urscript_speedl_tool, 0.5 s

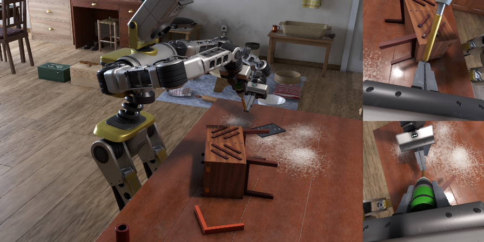R 242 567 1578, 30 82 50, 86 0 -51, 37. L 293 692 1663, -38 66 -65, -86 -1 50, 2. Base. Camera 885, 1 41 91, 100 -2 0

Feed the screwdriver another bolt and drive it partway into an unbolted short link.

speedl(in_tool([0.001, -0.001, 0.026, 0.01, 0.01, -0.01]), a=5) # right
rq_move(255) # right
speedl(in_tool([0.000, 0.000, 0.000, 0.00, 0.00, 0.00]), a=5) # left
rq_move(254) # left
set_base([0.000, 0.000, 0.000])
